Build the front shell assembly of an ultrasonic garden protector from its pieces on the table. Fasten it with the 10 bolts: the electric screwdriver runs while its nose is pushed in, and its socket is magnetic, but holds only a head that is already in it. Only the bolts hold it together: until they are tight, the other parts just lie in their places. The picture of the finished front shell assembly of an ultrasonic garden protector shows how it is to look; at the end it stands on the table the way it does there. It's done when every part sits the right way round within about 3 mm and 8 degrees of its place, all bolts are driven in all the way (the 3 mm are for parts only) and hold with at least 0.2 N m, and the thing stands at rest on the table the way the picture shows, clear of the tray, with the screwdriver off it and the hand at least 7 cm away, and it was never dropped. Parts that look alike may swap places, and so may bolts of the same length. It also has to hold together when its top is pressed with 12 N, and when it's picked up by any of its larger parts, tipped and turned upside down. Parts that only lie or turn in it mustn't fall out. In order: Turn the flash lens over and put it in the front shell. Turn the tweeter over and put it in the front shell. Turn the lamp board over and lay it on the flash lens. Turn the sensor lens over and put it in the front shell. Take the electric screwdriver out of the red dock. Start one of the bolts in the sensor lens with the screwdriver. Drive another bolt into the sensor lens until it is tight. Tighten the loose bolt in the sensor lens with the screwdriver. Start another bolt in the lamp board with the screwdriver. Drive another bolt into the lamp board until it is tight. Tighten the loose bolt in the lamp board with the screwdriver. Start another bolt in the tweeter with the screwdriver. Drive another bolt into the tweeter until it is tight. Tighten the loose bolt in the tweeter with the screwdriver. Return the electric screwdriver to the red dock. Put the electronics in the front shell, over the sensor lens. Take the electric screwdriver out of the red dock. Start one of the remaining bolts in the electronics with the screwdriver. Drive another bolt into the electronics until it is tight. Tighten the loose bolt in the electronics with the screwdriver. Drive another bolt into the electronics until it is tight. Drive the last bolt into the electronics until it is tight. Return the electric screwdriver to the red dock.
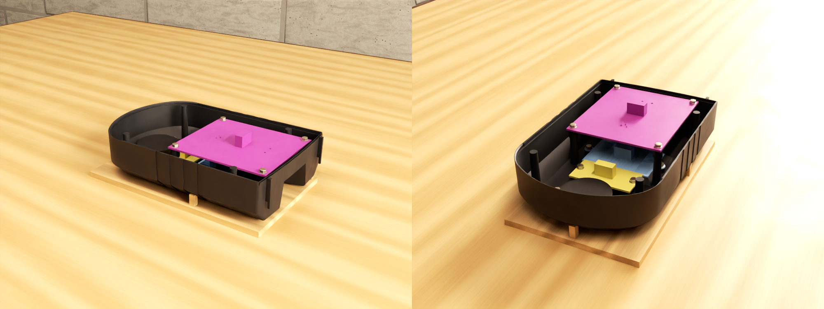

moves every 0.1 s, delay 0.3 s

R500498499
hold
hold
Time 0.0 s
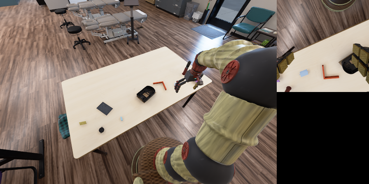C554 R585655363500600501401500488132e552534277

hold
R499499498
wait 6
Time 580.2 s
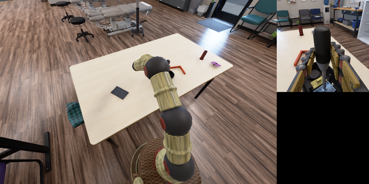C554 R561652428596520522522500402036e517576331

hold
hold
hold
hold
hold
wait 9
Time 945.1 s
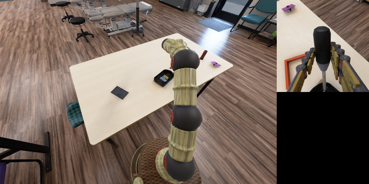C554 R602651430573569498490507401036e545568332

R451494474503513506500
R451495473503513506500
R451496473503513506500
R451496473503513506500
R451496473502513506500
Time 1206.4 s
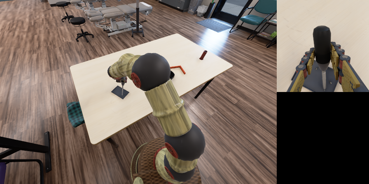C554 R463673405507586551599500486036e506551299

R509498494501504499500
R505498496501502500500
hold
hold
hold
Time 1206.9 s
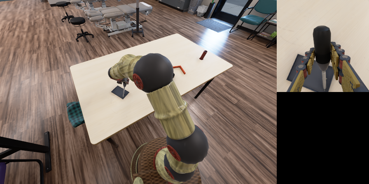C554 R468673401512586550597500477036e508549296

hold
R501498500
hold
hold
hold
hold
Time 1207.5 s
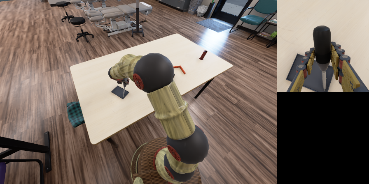C554 R468673401512586550597500477036e508549296

hold
hold
hold
hold
hold
hold
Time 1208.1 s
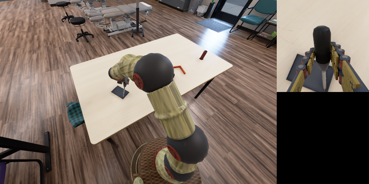C554 R468673401512586550597500477036e508549296

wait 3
R502498498501501500500
R504498497501502500500
R506498496501503500500
R507498495501503499500
R507497494501503499500
R504496495
R501495496501501500500
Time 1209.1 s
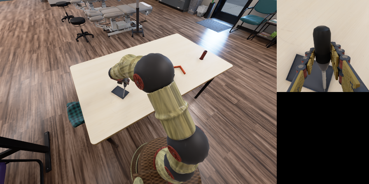C554 R469673400513586550597500475036e508549296

R499496495
R499496496
R500496498499500500500
R501498501498500501500
R502501504496500501500
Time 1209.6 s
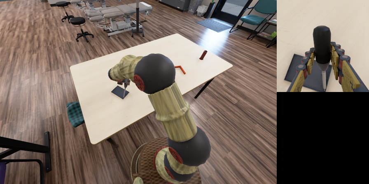C554 R470672398515585550596500472036e508548294

R503503505494500502500
R503504505493500502500
R502504505494500502500
R502504504494500502500
R502504504494500502500
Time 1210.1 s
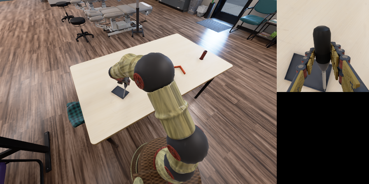C554 R470674399514588545596499472036e508549297

R502504505493500503500
R502505505493500502500
R503504505494500502500
R502504505494500502500
R502504504494500502500
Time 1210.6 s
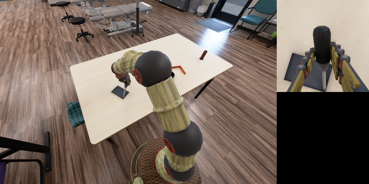C554 R471677402511593534596500472036e508551303

R502504505494500502500
R502504505494500502500
R502504505493500503500
R503504505493500503500
R503503504495500502500
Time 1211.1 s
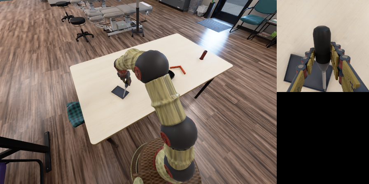C554 R471680404508597524596499471036e508555309

R502503502497500501500
R501502500
R501501500499500500500
hold
hold
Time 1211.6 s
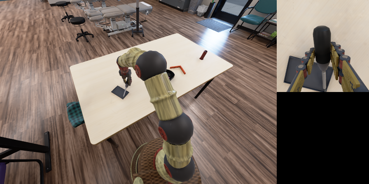C554 R472684406504599513596499471036e508559315

R501498499
hold
R501498499
hold
hold
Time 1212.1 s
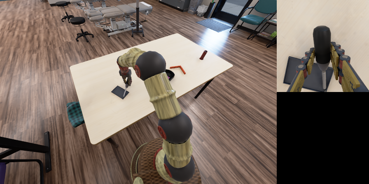C554 R472685407504599512596499471036e508560316

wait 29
R501498498
R502498497
R502498496
R502498495
R502498495
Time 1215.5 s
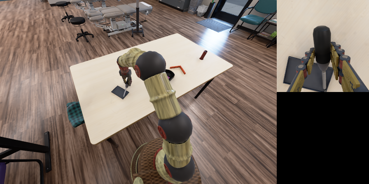C554 R472685407504599512596499471036e508561316

R501499495
R500499496
R500499495
R500499495
R500499494
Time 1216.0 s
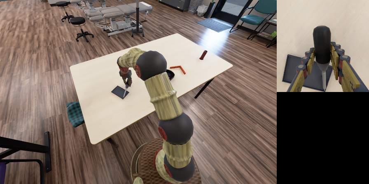C554 R472685405504599512596500471036e509560315

R500500494
R500500494
hold
R501499497
R502497501
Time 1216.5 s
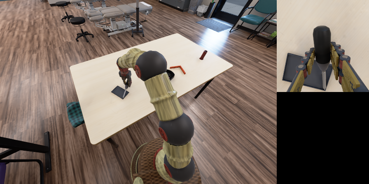C554 R471685404504599512596500471036e508559314

R502494503
R502488504
R502482505
R502482504
R501486501
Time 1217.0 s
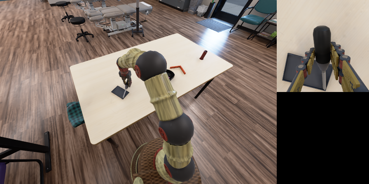C554 R472685404504599512596499471036e508559314

R501491500
hold
hold
hold
hold
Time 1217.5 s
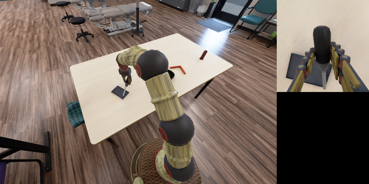C554 R472679406505599512596499471036e509557313

hold
hold
hold
hold
hold
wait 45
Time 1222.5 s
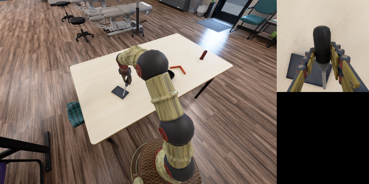C554 R472679406505599512596499471036e509557314

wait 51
R503495499500501499500
R507492500501502498500
R514485502502506494500
R522478504503510490500
R531470507504514486500
R538465509506517483500
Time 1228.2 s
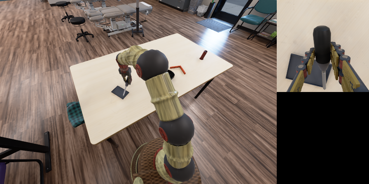C554 R473678406506599513595498470036e509557313

R542462511508519481500
R544463511510519480500
R544465511512519479500
R545469509513518479500
R544473509515518479500
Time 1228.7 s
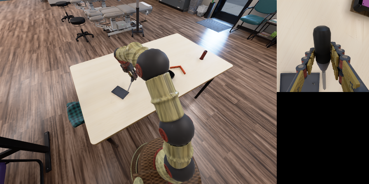C554 R489665410532593516583480447036e509556312

R545476509516517479500
R545480510517515479500
R545483510518514480500
R544486510520512480500
R544488510520511480500
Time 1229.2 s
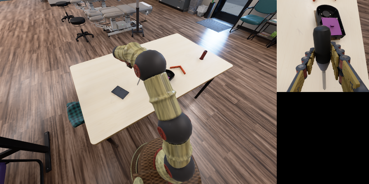C554 R511651415567572520553473420036e507559315

R541492509519509481500
R537494508518508483500
R529496505515505486500
R520496503510503491500
R511496501505501495500
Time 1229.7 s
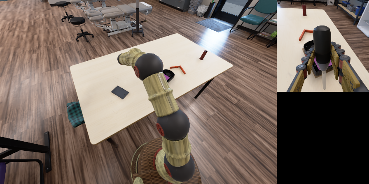C554 R533645421590538522528488405036e508566322

R504497499502501498500
R501498499
hold
hold
hold
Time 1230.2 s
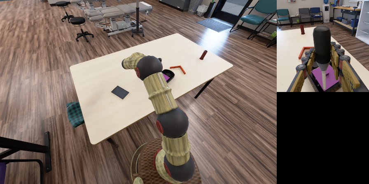C554 R541644423595522521522500402036e508572326

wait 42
R503499499
R506500500501500499500
R508503500
R508505500
R506505500
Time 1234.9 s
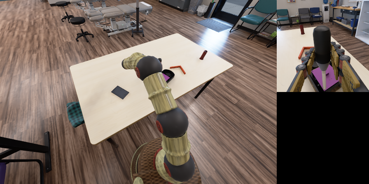C554 R541644423595522521522500402036e508572326

R503503499
hold
hold
hold
hold
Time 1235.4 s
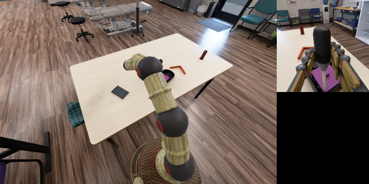C554 R544647423596521521522500402036e509573327

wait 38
R501498499
R500499499
hold
R500499500
R501499500
R502500499
hold
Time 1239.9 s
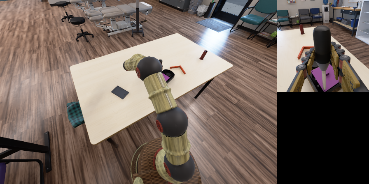C554 R543647423596521521522500402036e509574328

R501499499
R501499499
R501500499
hold
R501499499
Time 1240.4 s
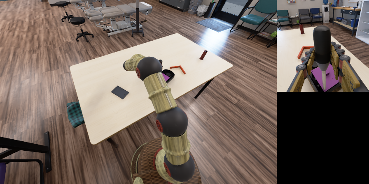C554 R543648423595521521522500402036e509574328

R501499499
hold
R501499499
R501499499
R501500499
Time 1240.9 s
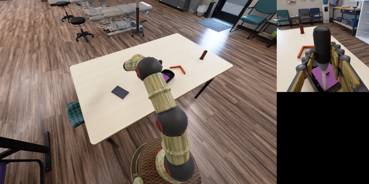C554 R544649423596521521522500402036e509575328

hold
R501499499
R501500499
R501498499
hold
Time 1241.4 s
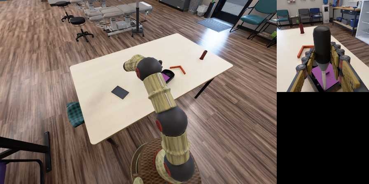C554 R543650424596521521522500402036e509575329

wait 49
R501499499
R501500499
R501502499
hold
R502502499
hold
hold
R501501499
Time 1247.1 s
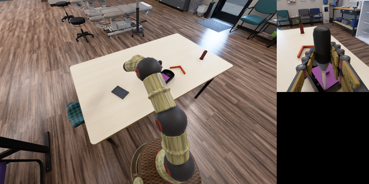C554 R543650424596520521522500402036e508576329

hold
hold
hold
hold
hold
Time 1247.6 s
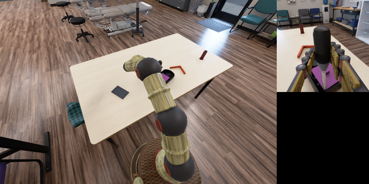C554 R543650424596520521521500402036e508576329

hold
hold
hold
hold
hold
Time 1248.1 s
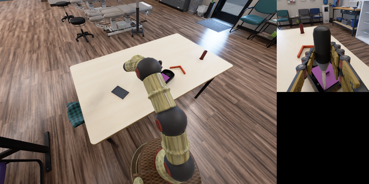C554 R543650424596520521522500402036e508576329

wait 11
R502501499
R502502499
hold
R501502499
hold
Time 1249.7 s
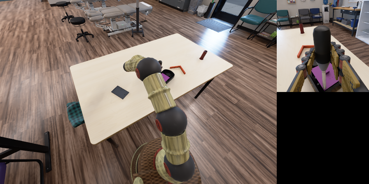C554 R543650424596521521522500402036e508576329

hold
hold
hold
hold
hold
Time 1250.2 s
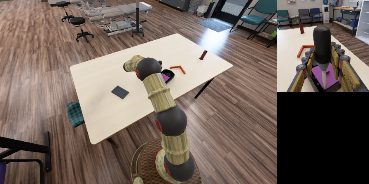C554 R543651424596520521522500402036e508576330

hold
hold
hold
hold
hold
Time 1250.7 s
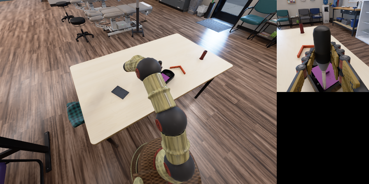C554 R543651424596520521522500402036e508576330

hold
hold
hold
hold
hold
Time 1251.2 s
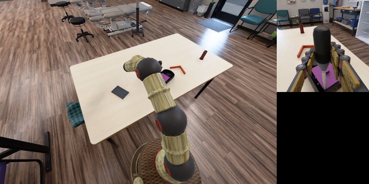C554 R543651424596520521522500402036e508576329

hold
hold
hold
hold
hold
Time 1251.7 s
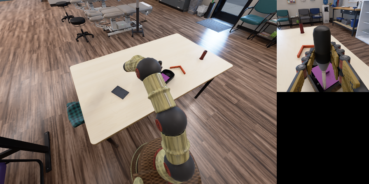C554 R543651424596520521522500402036e508576329

hold
R501503499
R501505499
R501505499
hold
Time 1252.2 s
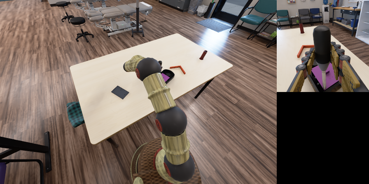C554 R543651424596520521521500402036e508576329

hold
R502503499
hold
hold
hold
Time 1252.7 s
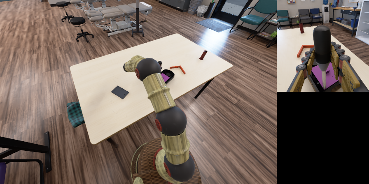C554 R543651424596520521521500402036e508577330

R501503499
R501504499
R502505499
R502505499
hold
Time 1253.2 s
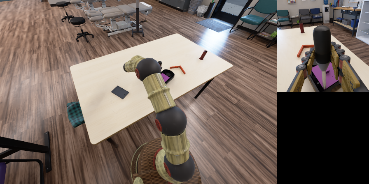C554 R543652424596520522522500403036e508577330

hold
R502506499
hold
hold
R502505499
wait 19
R502504499
R502500499
R504497499500500502500
R507497500500500505500
R512499501499500509500
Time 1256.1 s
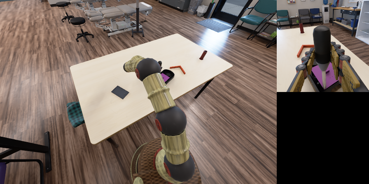C554 R543652424596520521521500402036e508577331

R517500502498500512500
R521501503498500515500
R524503504497500517500
R525505504497500518500
R524506504497500517500
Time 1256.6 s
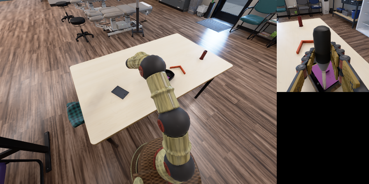C554 R548651425592534520521500402036e512572328

R522506504497500515500
R519506503498500513500
R515505502499500510500
R511504501499500506500
R508500501499500503500
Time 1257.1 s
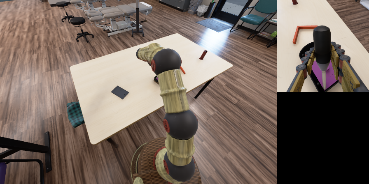C554 R558654427576563516521500402036e523563324

R508493501
R509487500
R508482500
R506483499501500499500
R503489499501501497500
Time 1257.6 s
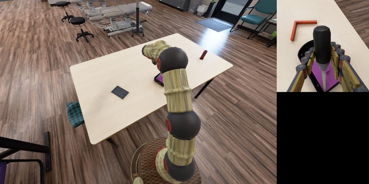C554 R563655428570570515521500402036e529561323

R501493499500503494500
R500494498500506490500
R500493498501508486500
R500491496501509483500
R499490495501509481500
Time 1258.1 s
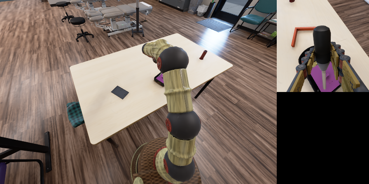C554 R565650428574566513518499402036e529560323

R499490495502509479500
R500492496502508480500
R500494497502507482500
R501494497502505485500
R501495497502503490500
